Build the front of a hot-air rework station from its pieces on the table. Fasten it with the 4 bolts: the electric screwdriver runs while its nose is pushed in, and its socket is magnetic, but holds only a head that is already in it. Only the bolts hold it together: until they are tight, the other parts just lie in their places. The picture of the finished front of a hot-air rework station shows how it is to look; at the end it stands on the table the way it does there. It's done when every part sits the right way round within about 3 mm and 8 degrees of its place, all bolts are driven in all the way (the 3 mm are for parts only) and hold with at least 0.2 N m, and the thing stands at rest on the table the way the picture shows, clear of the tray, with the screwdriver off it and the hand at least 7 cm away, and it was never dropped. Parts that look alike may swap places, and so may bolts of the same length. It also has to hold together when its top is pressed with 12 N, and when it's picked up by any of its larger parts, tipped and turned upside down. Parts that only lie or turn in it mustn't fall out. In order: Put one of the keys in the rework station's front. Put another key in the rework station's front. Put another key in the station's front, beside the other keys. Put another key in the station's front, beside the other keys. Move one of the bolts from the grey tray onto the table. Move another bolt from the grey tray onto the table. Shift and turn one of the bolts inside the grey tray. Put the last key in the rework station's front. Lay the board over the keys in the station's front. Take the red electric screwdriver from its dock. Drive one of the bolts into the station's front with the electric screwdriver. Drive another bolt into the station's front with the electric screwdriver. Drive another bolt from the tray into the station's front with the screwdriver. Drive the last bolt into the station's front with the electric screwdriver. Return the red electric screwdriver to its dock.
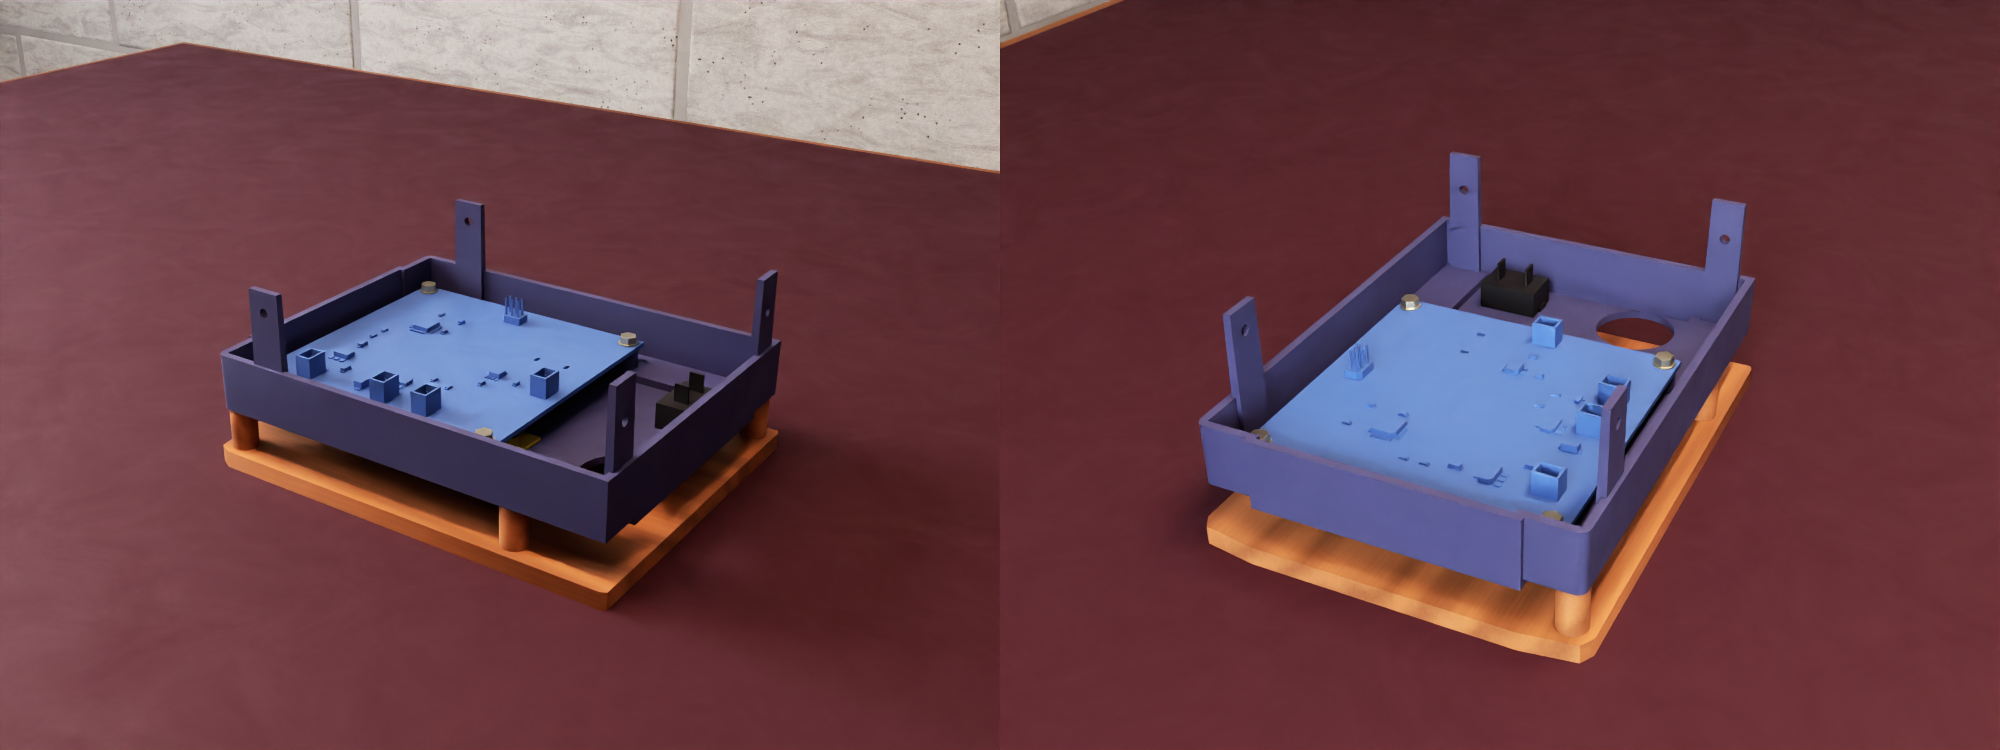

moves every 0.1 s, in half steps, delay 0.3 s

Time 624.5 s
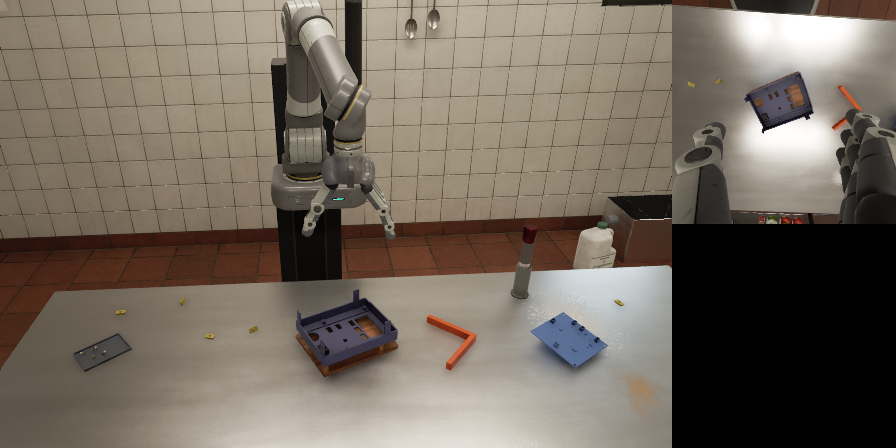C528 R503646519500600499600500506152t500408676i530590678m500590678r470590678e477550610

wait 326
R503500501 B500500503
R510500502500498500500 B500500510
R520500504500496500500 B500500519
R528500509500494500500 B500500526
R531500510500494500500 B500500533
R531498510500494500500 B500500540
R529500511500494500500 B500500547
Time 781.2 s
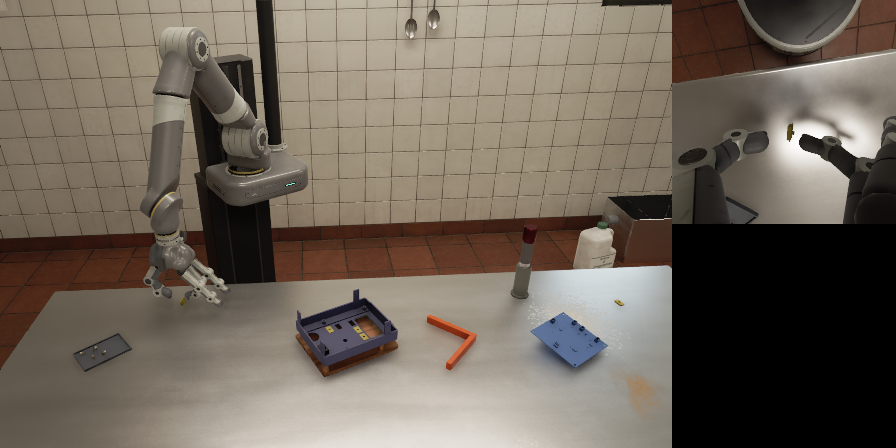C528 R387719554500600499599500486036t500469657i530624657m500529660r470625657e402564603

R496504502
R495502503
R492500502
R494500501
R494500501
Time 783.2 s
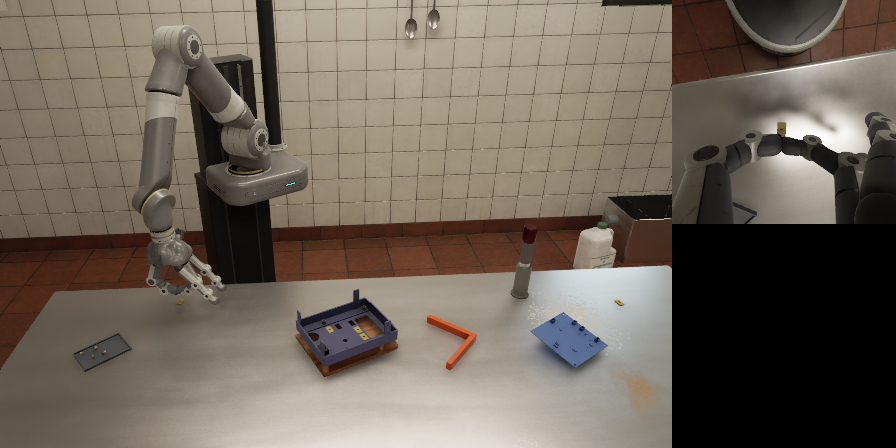C528 R388716555508600499599492485000t500488654i530607670m500506653r470609669e397564606

Rr500505496
Rr500505496
Rr500503497
hold
Rr500502498
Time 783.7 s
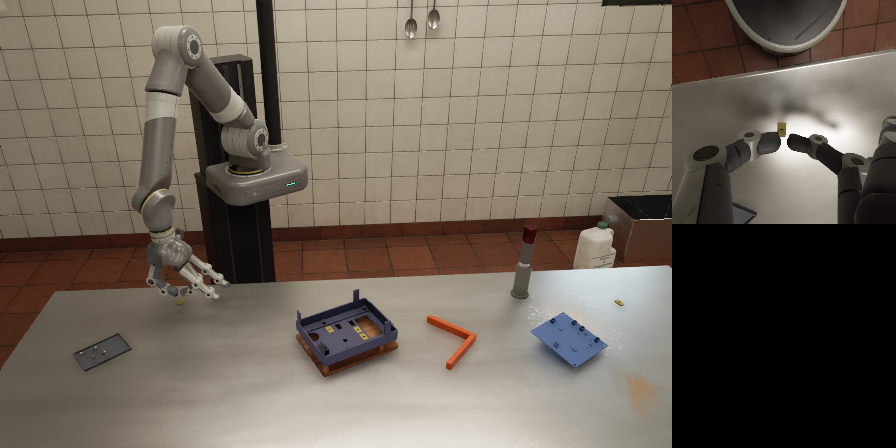C528 R388716555508600499599491485007t500484658i530624657m500514660r470624658e397564606

hold
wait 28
R500504500500506500500
R499510498500516500500
R499514498500522500500
R499512498500522500500
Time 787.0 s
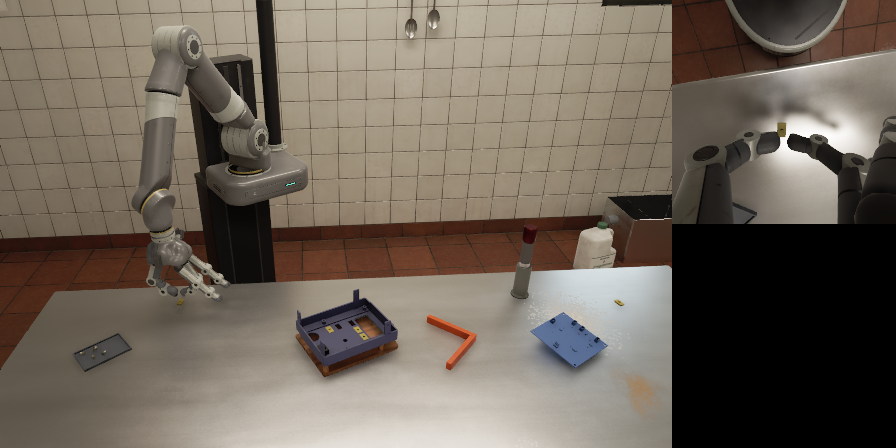C528 R388716555508600498598491485007t500483658i530624657m500514660r470623659e397564606

R500510500500516500500
R500508500
R499510498
R499510498
hold
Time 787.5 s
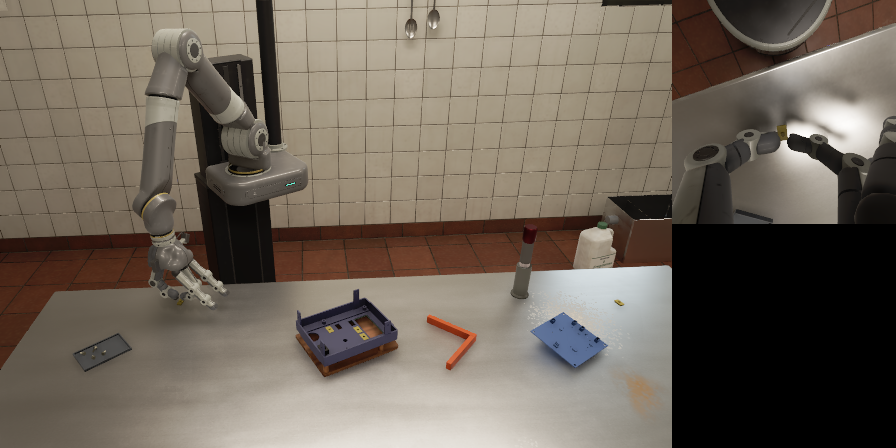C528 R388719554508600497594491468007t500483658i530624657m500514660r470623659e397565603

hold
R500500500t500505500m500495500r500502498
hold
Rt500505500m500495500
Rt500504500m500496500
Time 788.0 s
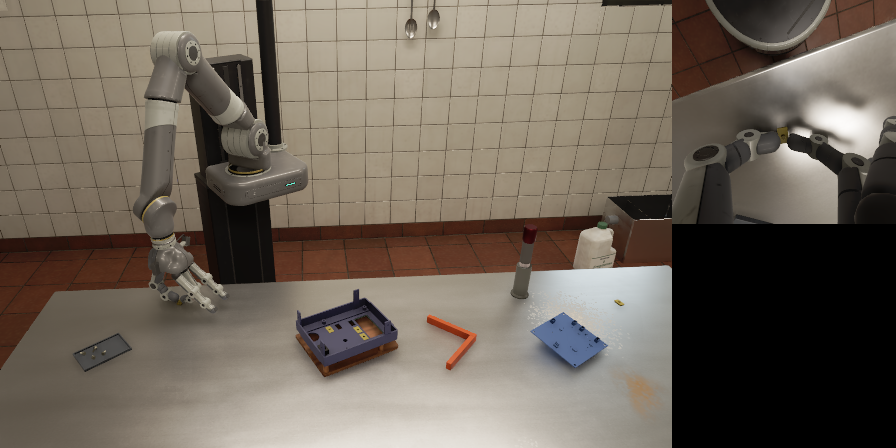C528 R388721554508600497594491468007t500484658i530624657m500514660r470623659e397566602

Rt500500499m500499499r500502498
Ri500498502m500498499r500500499
Rt500501498i500496503m500497498r500499501
Rt500501499
Ri500497503r500501499
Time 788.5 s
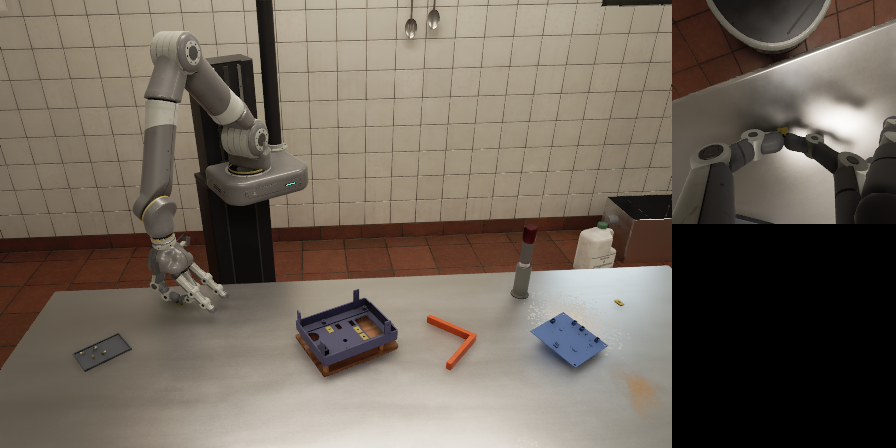C528 R388721554508600497594491468000t500487658i530624657m500509660r470621660e397566602

Ri500496503m500498499
Ri500495504
Ri500497502r500498501
Ri500498501r500497502
Rr500496503
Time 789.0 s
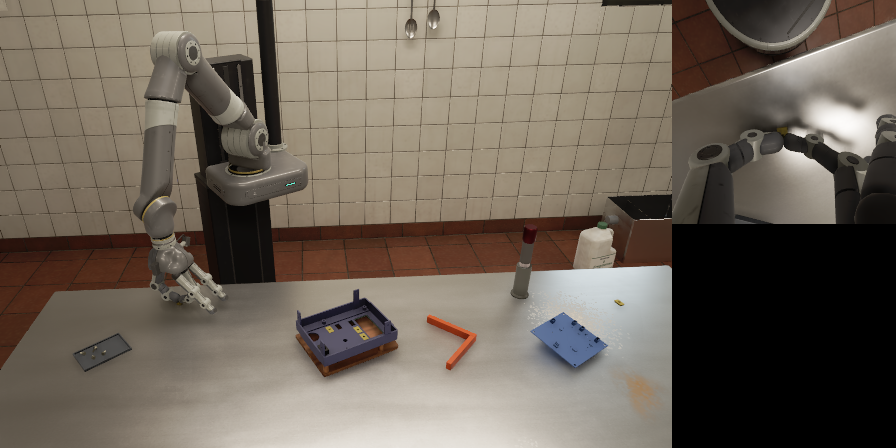C528 R388721554508600497594491468000t500487658i530617664m500509660r470620661e397566602

hold
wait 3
R500498500
R500496500
R500490500
R500482500
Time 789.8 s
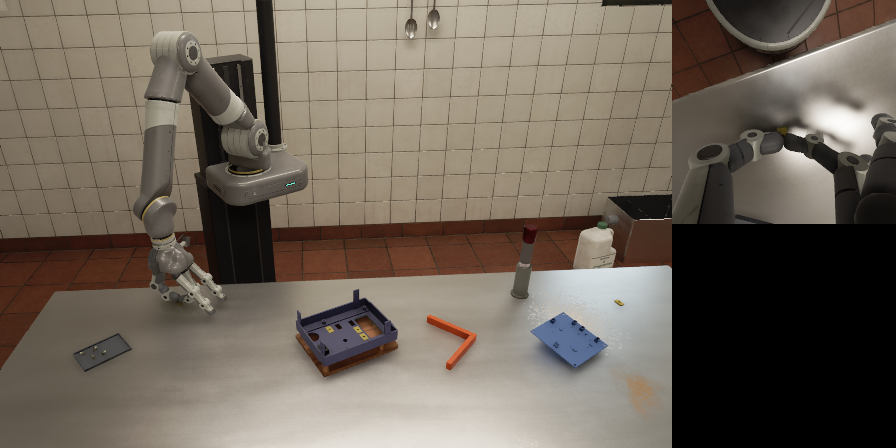C528 R388721554508600497594491468000t500487658i530615664m500509660r470615665e397566603

R510476498
R526472495500496500500
R549472486499492498500
R572474480499490498500
R586476476497486499500
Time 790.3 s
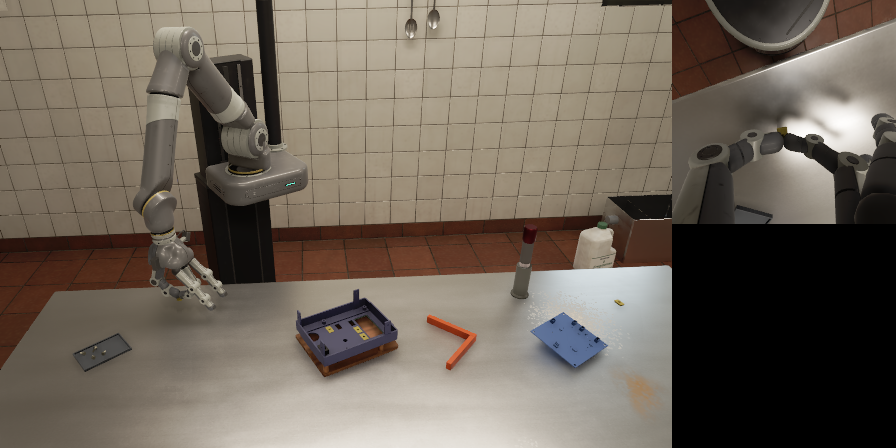C528 R390716553508600497595491469000t500487658i530615664m500509660r470615665e400563606

R594480474499484498500
R594482474498486496500
R595482472498486496500
R596482474498484496500
R596484474498484496500
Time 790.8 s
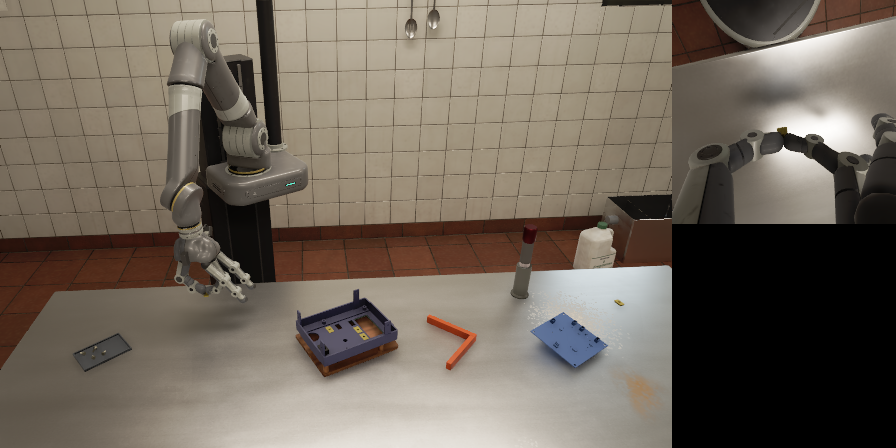C528 R414709547510599497598489482000t500487658i530615664m500509660r470615665e410560606

R596484474497484497500
R597484477498484496500
R597484477498486496500
R596486474497486497500
R599484472497484497500
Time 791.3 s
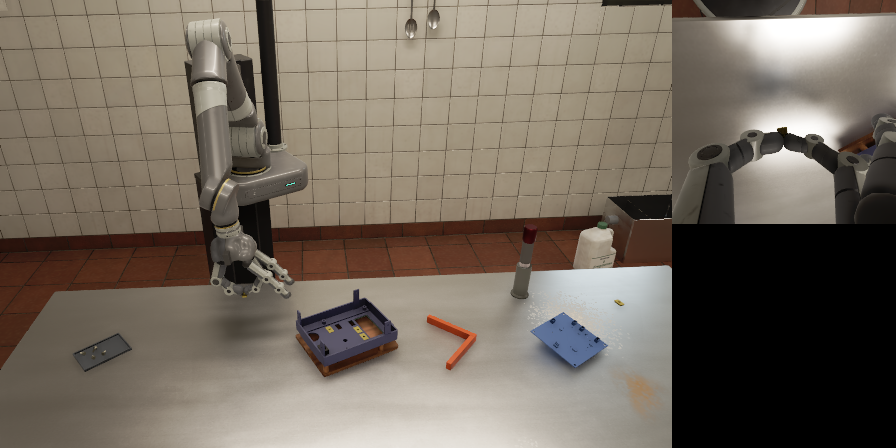C528 R441704539513599497599487497000t500487658i530615664m500509660r470615665e420560604

R599482472498484496500
R596482474498484496500
R596482474497486497500
R598486475497486497500
R600492474498484496500
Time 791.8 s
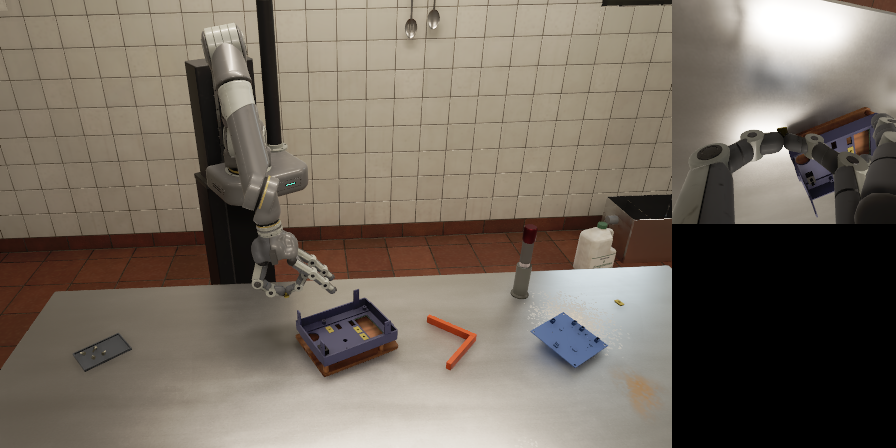C528 R469700532516599497598484512000t500487658i530615664m500509660r470615665e429564599

R598500473498484496500
R595504472496486495500
R584512477497488497500
R563524484498490496500
R537536490498494496500
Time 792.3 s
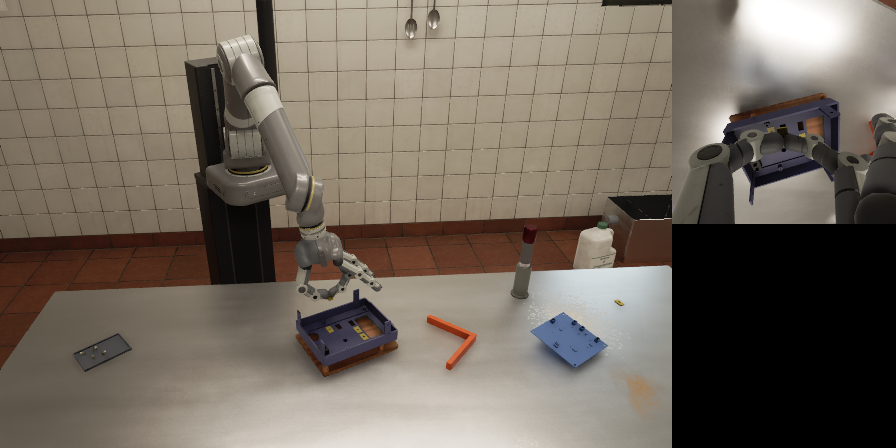C528 R496698524519598498595482526000t500487658i530615664m500509660r470615665e440571592

R514544496
R500542500
R496536502
R496522500
R498510501
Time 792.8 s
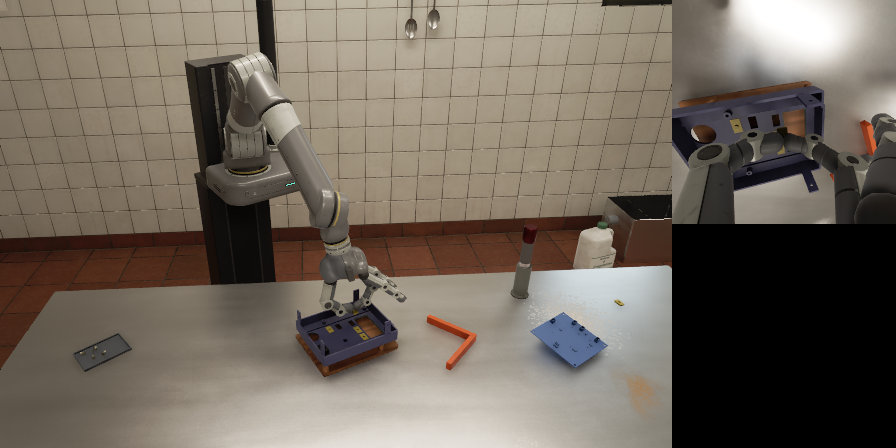C528 R506708522520598498593481531000t500487658i530615664m500509660r470615665e446580586

hold
hold
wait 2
Rt500501500m500497499
hold
hold
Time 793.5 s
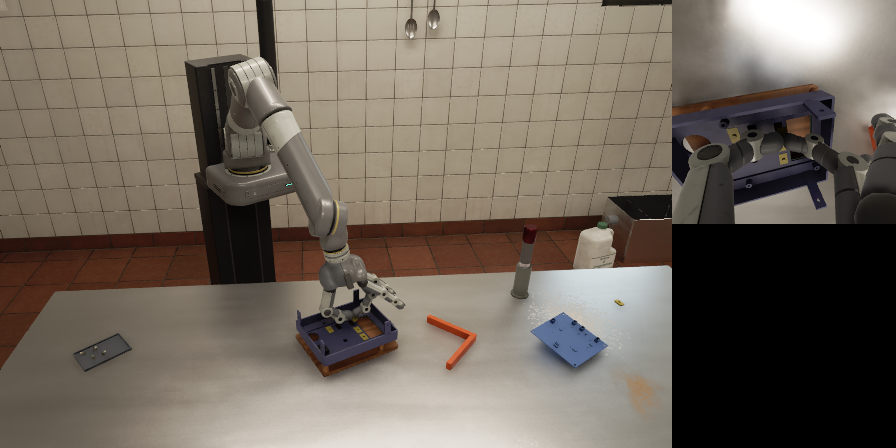C528 R505711522521598498593481531000t500487658i530615664m500509660r470615665e446581585

Rm500498499
hold
Rt500502499
R498500501501500502500
hold
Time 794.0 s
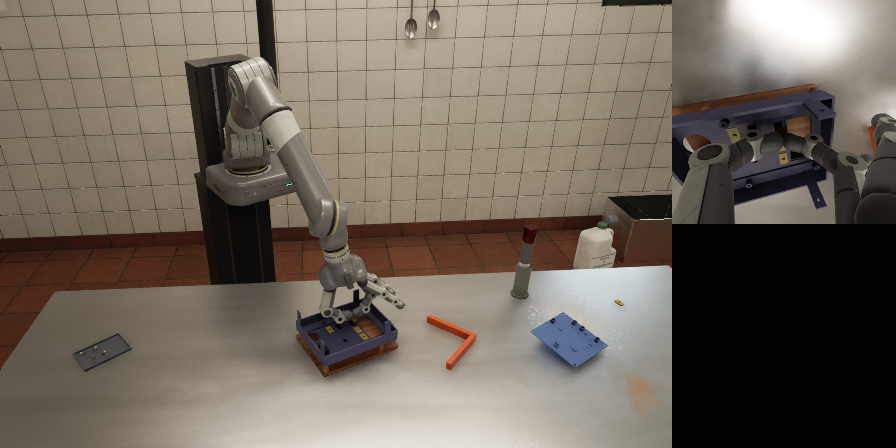C528 R505711522521598498593481531000t500487658i530615664m500509660r470615665e446581585

R500500500
hold
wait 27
R500502500499496498500
R500504500499494498500
R497506499499494498500
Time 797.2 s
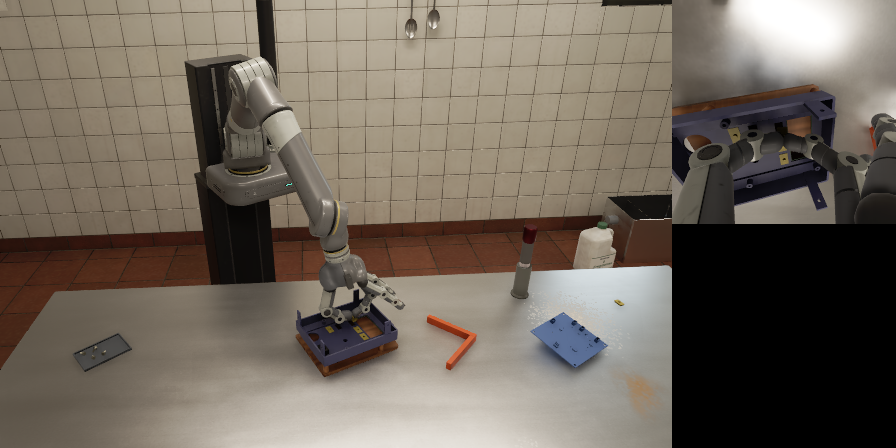C528 R505711522520598498593482531000t500487658i530615664m500509660r470615665e446581585

R497506499499494498500
R497506499500496500500
R498506501
R500506500
R500506500
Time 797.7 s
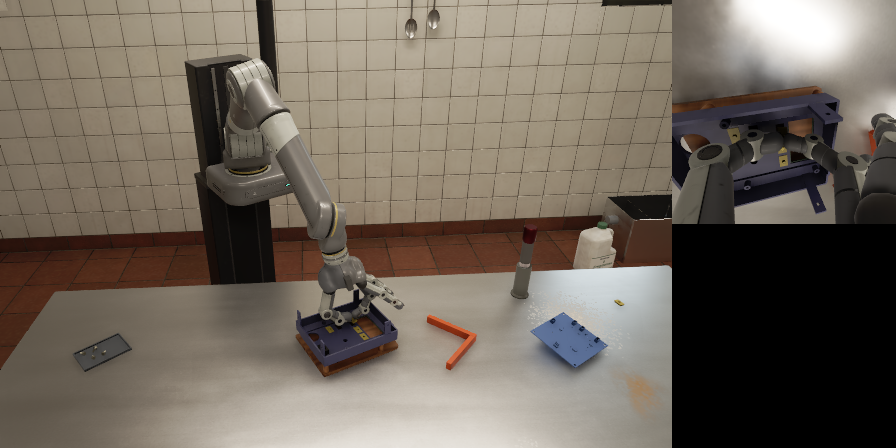C528 R505713522521598499591481536000t500487658i530615664m500509660r470615665e445582583

R498504501
hold
R496500502
R496500502
R496500502
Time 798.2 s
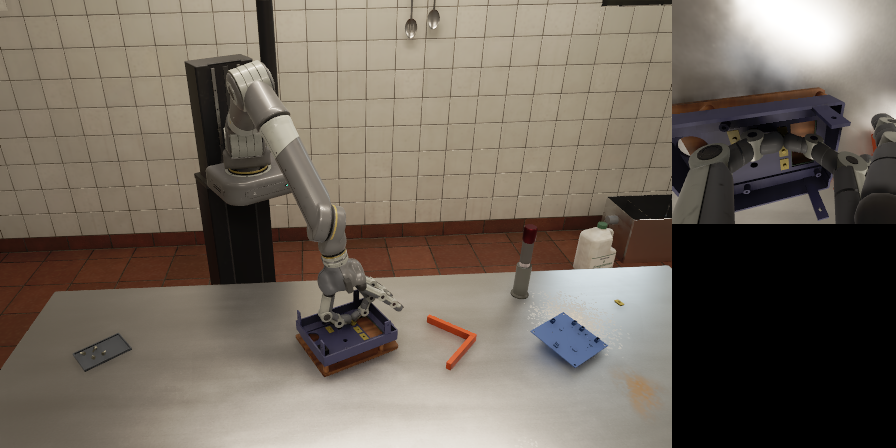C528 R505714522521598499591481536000t500487658i530615664m500509660r470615665e445583583

R495500503
R496500502501500502500
R498502501502500504500
R500504500503500505500
R502504499505500506500
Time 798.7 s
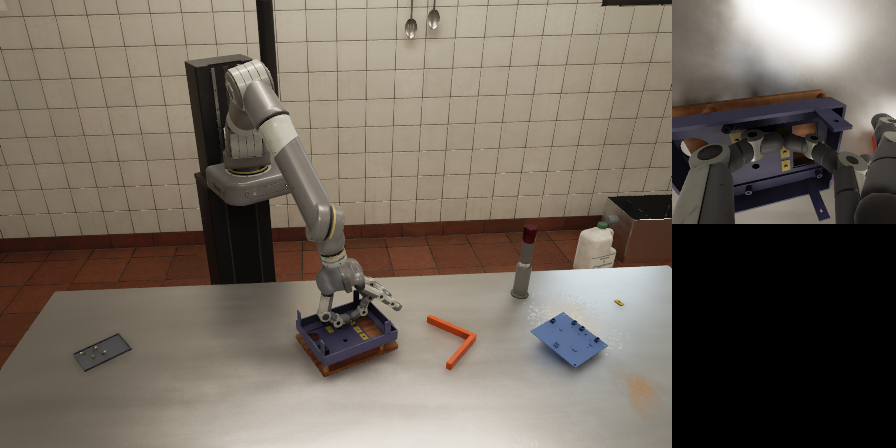C528 R504714522521598499591481536000t500487658i530615664m500509660r470615665e444582583

R502504499506500508500
R501502497504500509500
R504502498502500510500
R504502498502500508500
hold
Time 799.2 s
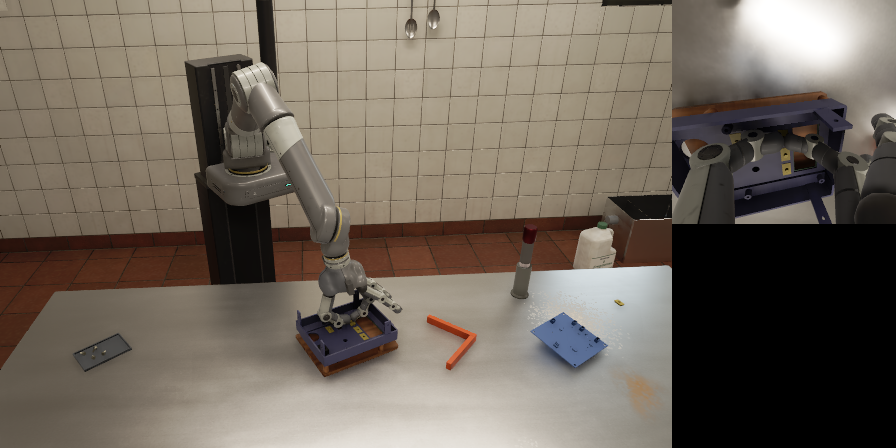C528 R504715522515599503592485536000t500488658i530615664m500509660r470615665e449585583

hold
hold
hold
hold
Rt500501500m500499500
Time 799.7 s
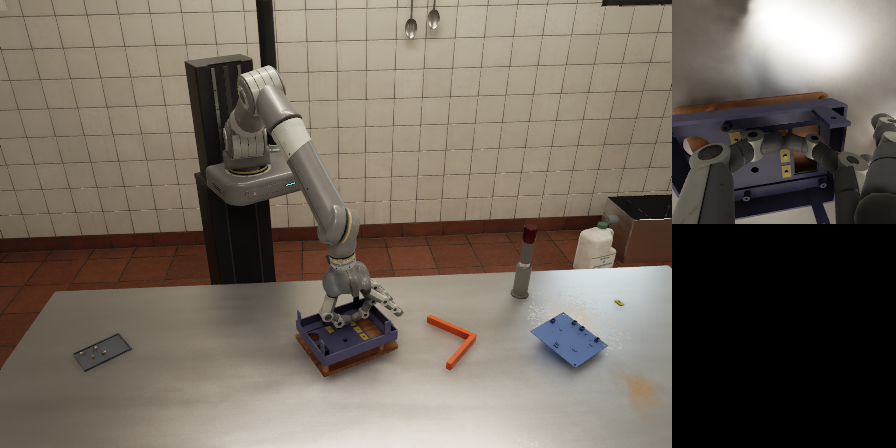C528 R504715522510599504593489535000t500488658i530615664m500509660r470615665e451586583

Rt500499500m500501500
Rt500498500m500502500
Ri500503498m500503500r500503498
Ri500506496r500506495
Rt500499500i500507495r500507494
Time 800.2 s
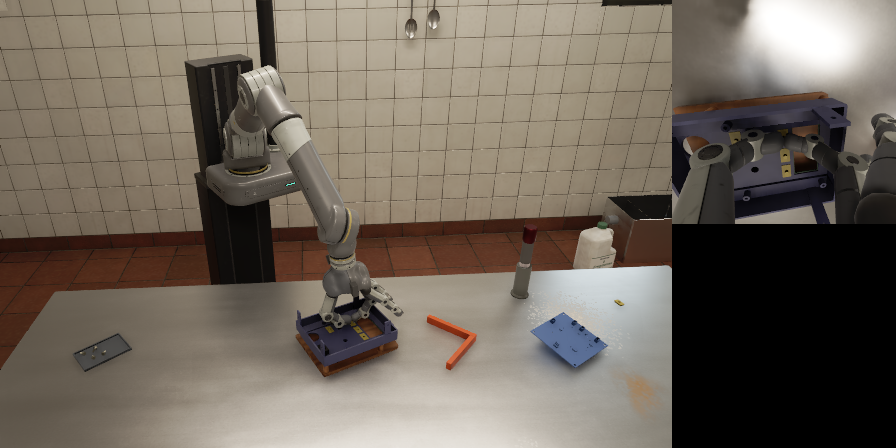C528 R504715522511599504593489535000t500487658i530615664m500510660r470615665e451586583

Rt500497500i500505496m500503500r500506495
R500498500t500499500i500503497m500501500
R500496500t500497500i500502498m500503500r500502498
R500494500
R500492500i500501499
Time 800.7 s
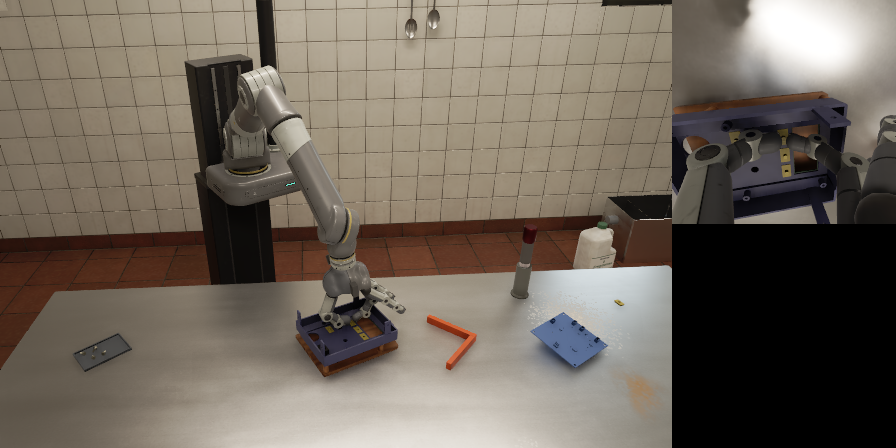C528 R504715522511599504593489535006t500484658i530623659m500514661r470624658e451586583

R498492501
hold
R500498500
hold
hold
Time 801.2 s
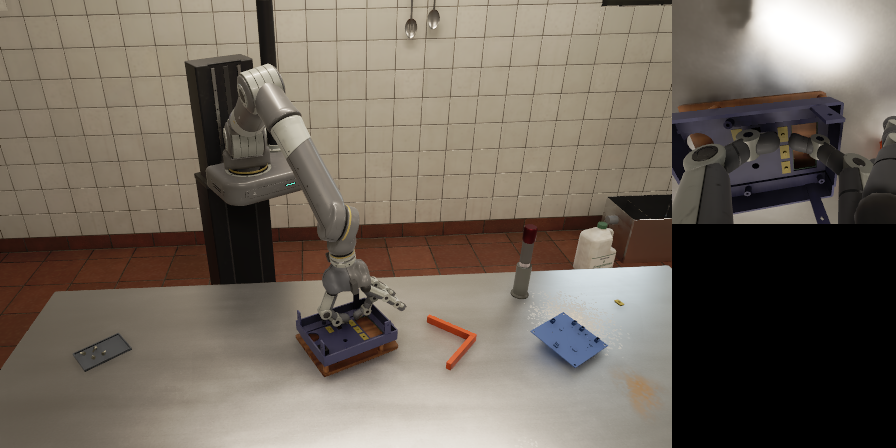C528 R504713522511599504593489535010t500483658i530624657m500516661r470624657e451585583

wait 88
R500494500
R500480500e502490510
R496462500
R485444500
R468436497
R442442494501502502500
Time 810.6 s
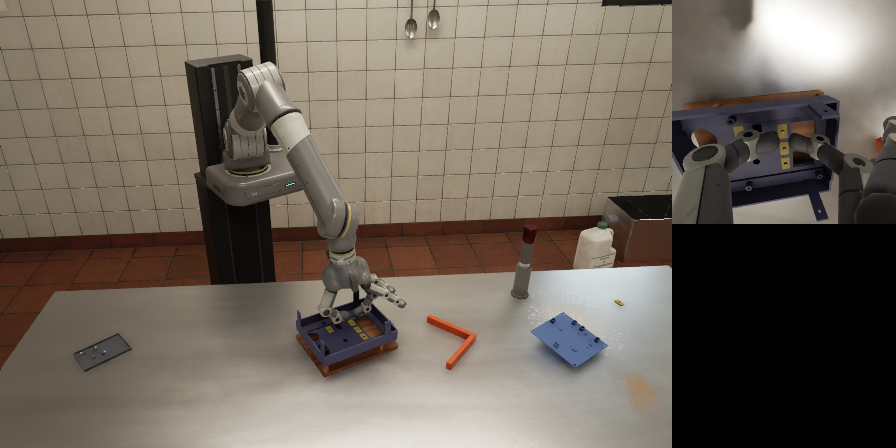C528 R504709522511599504593489535010t500483658i530624657m500516661r470624657e451582585

R422452492
R412462490501504502500
R407472490501504502500
R405486489501504502500
R405496489501504502500
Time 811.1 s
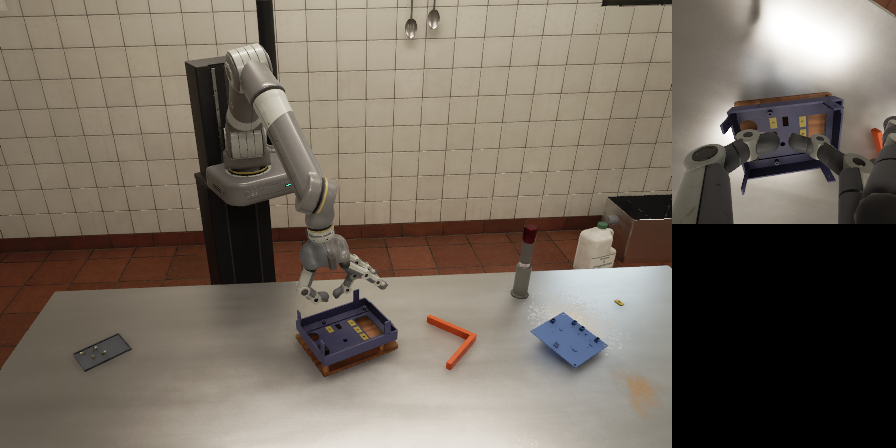C528 R487694520510599503594490534010t500483658i530624657m500516661r470624657e441572592

R403500490501504502500
R401502490499504503500
R402504492499504503500
R404504493501504502500
R405510491501504502500
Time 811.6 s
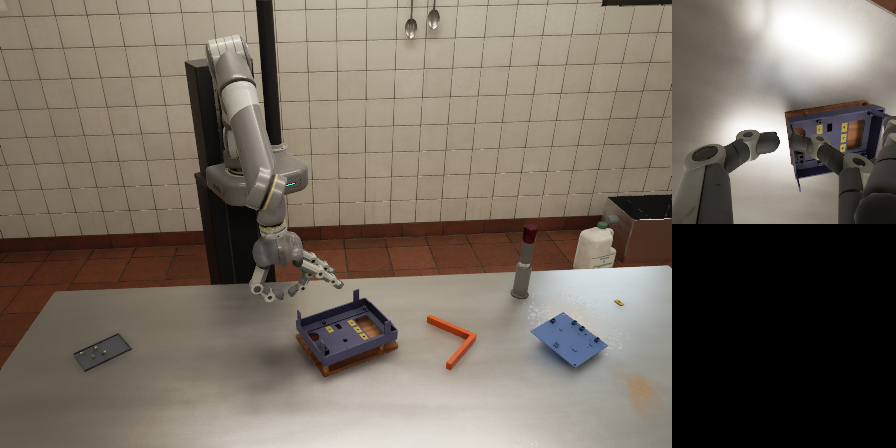C528 R460692518509600502595491530010t500483658i530624657m500516661r470624657e429568594

R405514489499504503500
R405514491499504503500
R405512491499504503500
R405514491
R404518491501504502500
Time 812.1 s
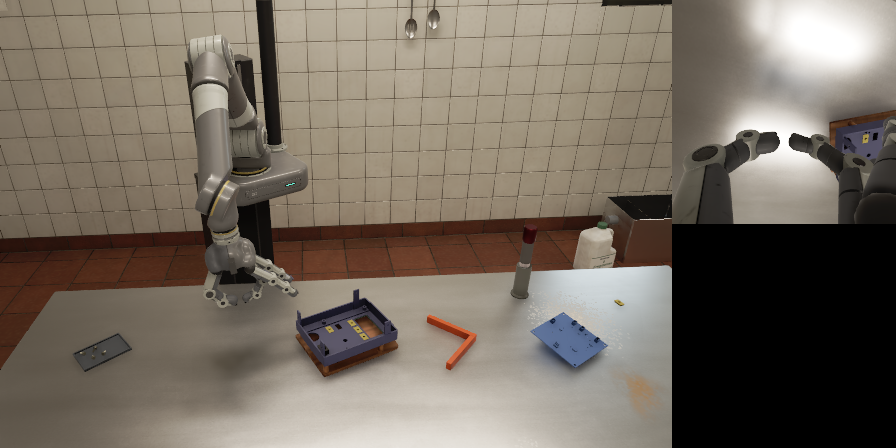C528 R433695515507600502596493527010t500483658i530624657m500516661r470624657e418569594

R404518491
R405516489499504503500
R403516490499504503500
R403516490499504503500
R404516491499504503500
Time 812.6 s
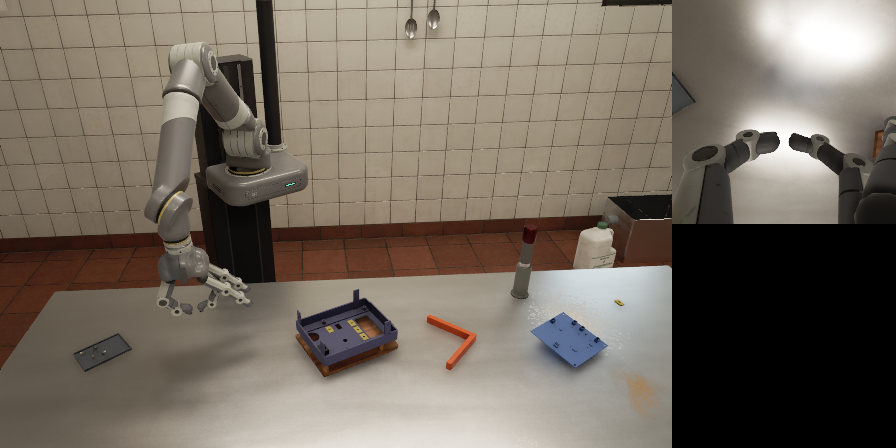C528 R406700513506600502597494524010t500483658i530624657m500516661r470624657e407573591

R404516491499504503500
R404516491499504503500
R405516491499504503500
R407516490499504503500
R408516492
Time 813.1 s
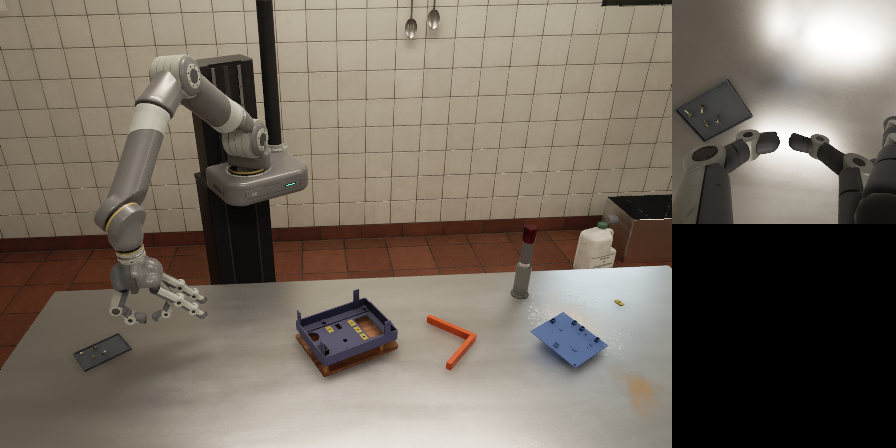C528 R378704510504600501598496520010t500483658i530624657m500516661r470624657e396580589

R410514491497504503500
R423516491
R447522494498502501500
R468530497
R486530498
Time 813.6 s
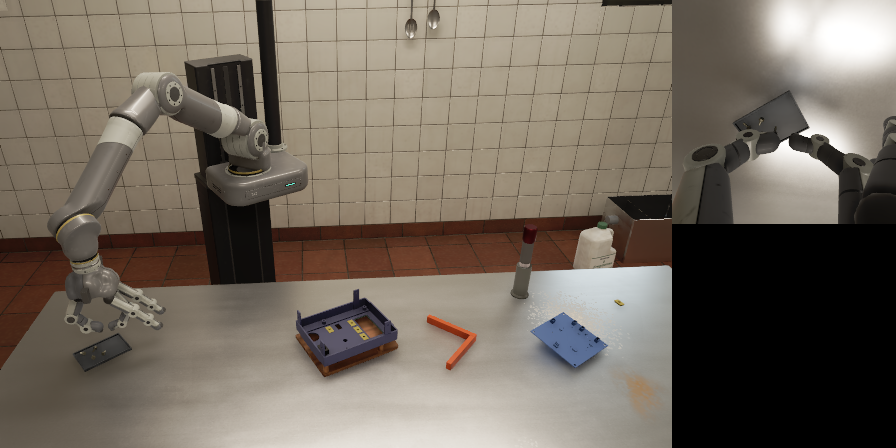C528 R353709508502600500599498517010t500483658i530624657m500516661r470624657e385590586

R496522500
R500510500
R500502500
hold
hold
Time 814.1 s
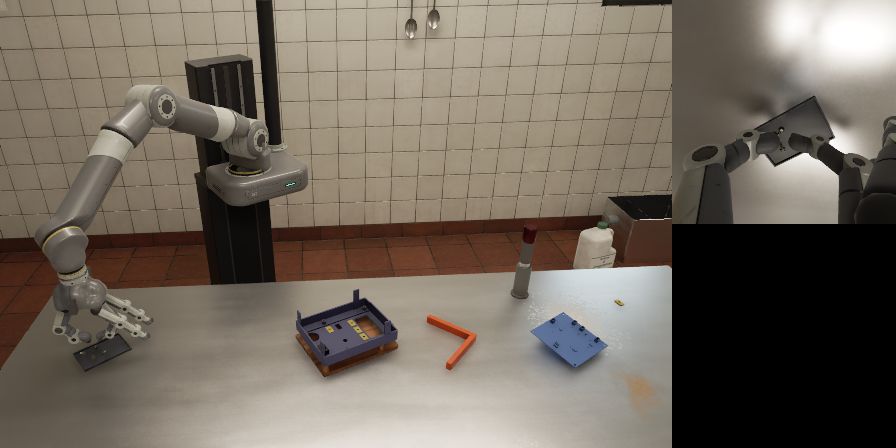C528 R349715507503600500599497516010t500483658i530624657m500516661r470624657e382595584

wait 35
R500504500
R499512498
R499516498
R499516498500502500500
R499516498
R499512498
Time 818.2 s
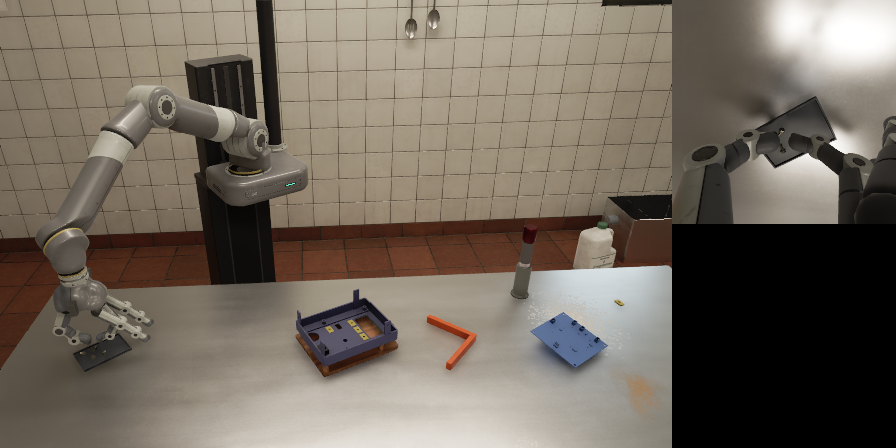C528 R349717507502600500599498516010t500483658i530624657m500516661r470624657e381596584

R499510498
R499508498
R500506500
hold
hold
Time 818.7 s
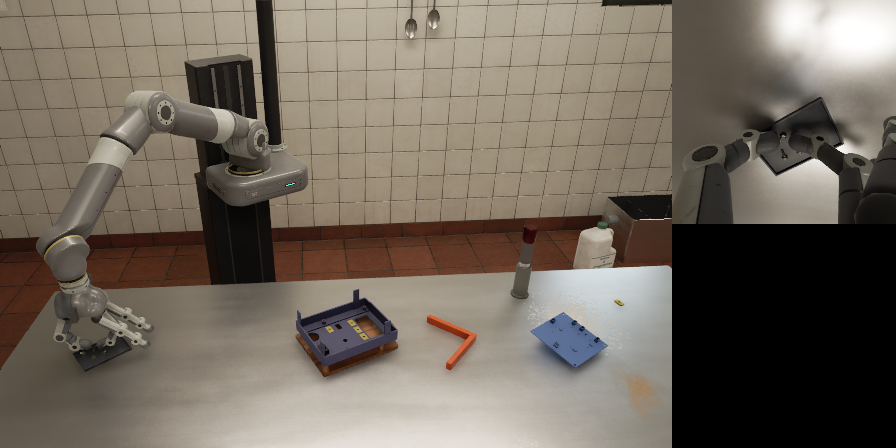C528 R348721507502600500599498515010t500483658i530624657m500516661r470624657e381599582

R500500500t500504500m500496500
Rt500506500m500494500
hold
Rt500504500m500494500
Rt500500499i500499501m500497498r500499501
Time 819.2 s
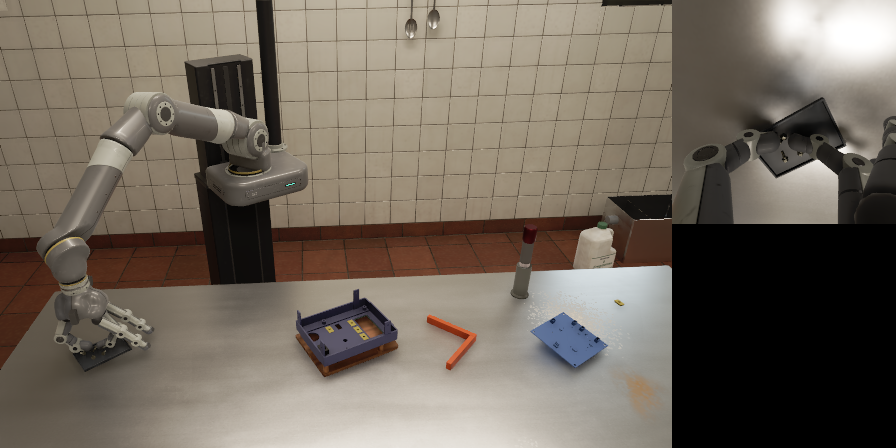C528 R348721507502600500599498516004t500485658i530624657m500513661r470624657e381599582

Ri500496504r500496504
Ri500494505r500495504
Ri500494505m500499499r500494505
Ri500497502r500495504
Ri500497502
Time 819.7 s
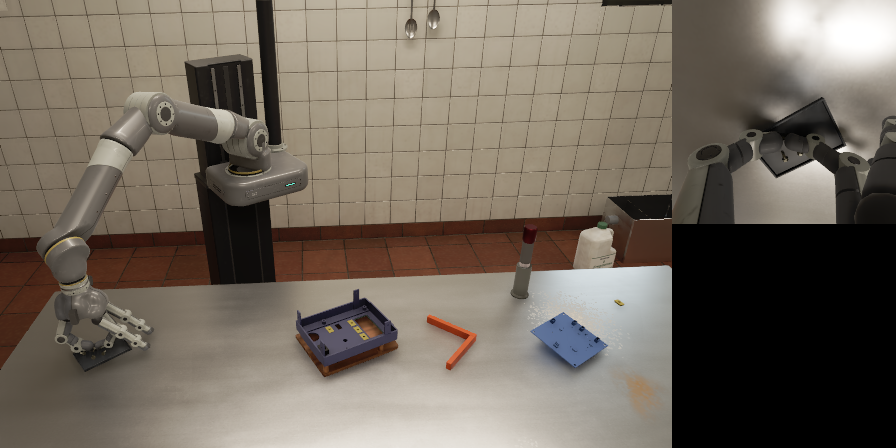C528 R348721507502600500599498516002t500486658i530621660m500511660r470621660e381599582

Rm500498499r500498502
hold
Rr500499501
hold
Rr500501499
Rr500501499
hold
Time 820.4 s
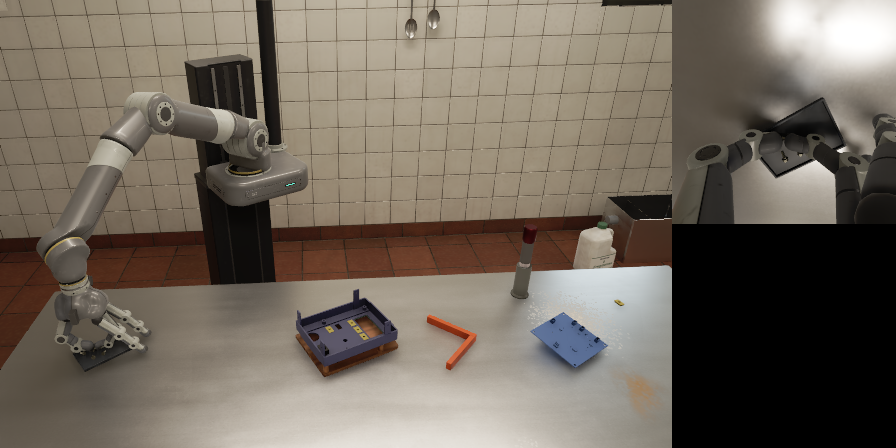C528 R348721507502600500599498516002t500486658i530616664m500511660r470617664e381599582

Rr500499501
R500498500
R501492502
R501486502t500501499r500501499
R504480505500506500500
R509478511500518500500
R519478518500532500500r500499500
R530484526500542500500
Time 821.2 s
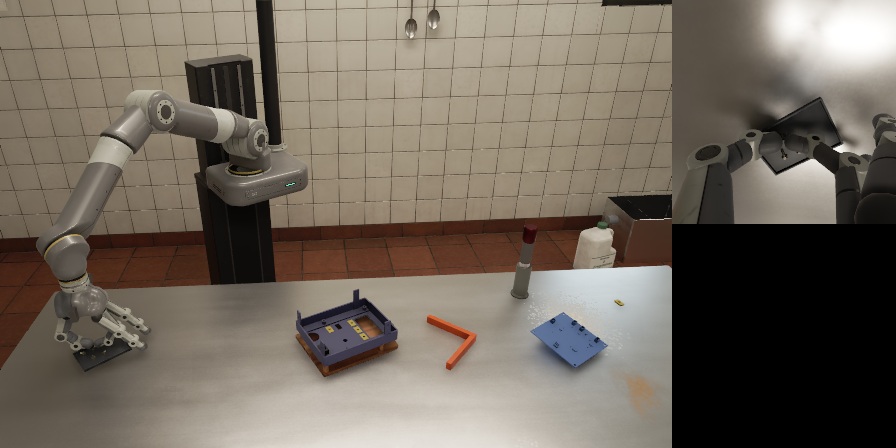C528 R349719507502600500599498514002t500486658i530616664m500511660r470616664e381597583

R536490530500550500500r500499501e538460507
R537498532502554499500
R534506531502552499500
R530512528502546499500
R526514523502538499500
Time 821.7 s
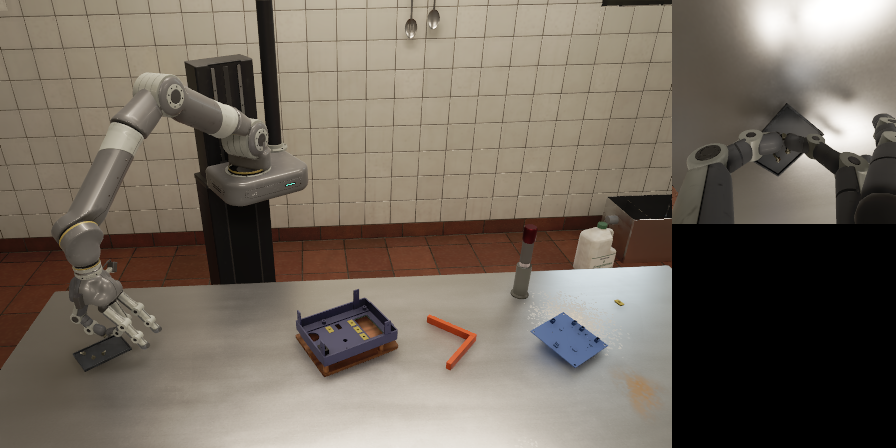C528 R357715514502600499596497472002t500486658i530616664m500511660r470616664e390586586

R519514518500530500500
R514514511500518500500
R507514506
R503514501500502500500
hold
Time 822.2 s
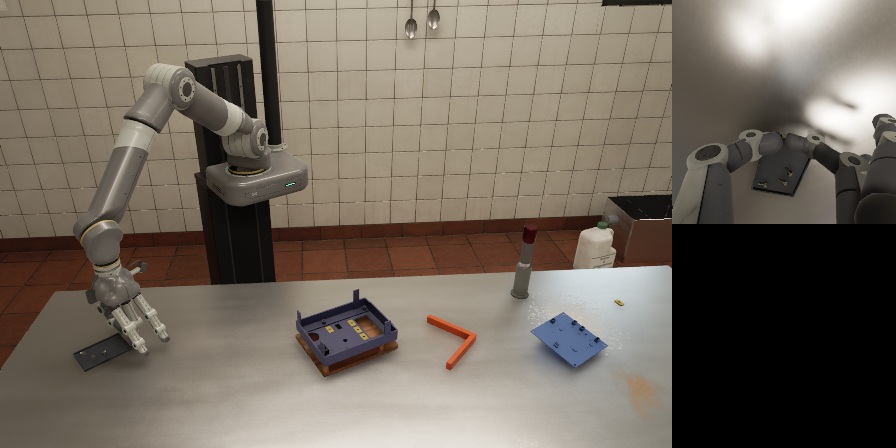C528 R363719520502600498581497442002t500486658i530616664m500511660r470616665e395583586

hold
hold
hold
hold
hold
hold
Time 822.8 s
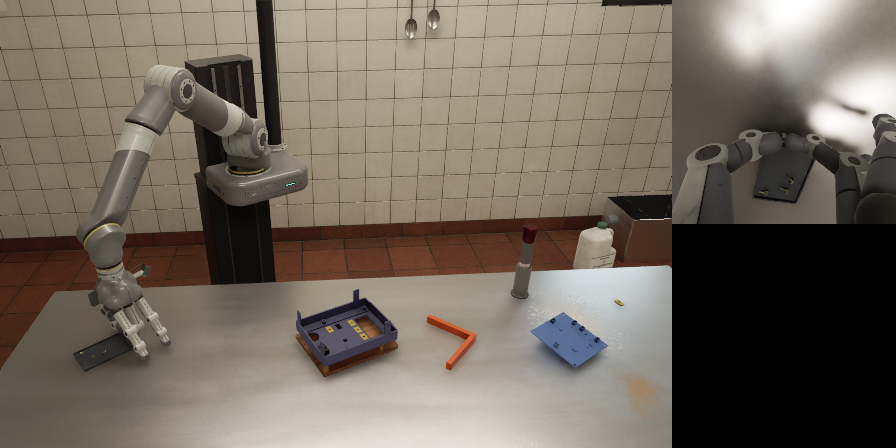C528 R363721520502600498581497441002t500486658i530616664m500511660r470616665e395584585

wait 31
R501500502500494500500
R499502503500486500500
R498502501500486500500
R498504501500490500500
R500504500
R500506500500498500500
R500504500
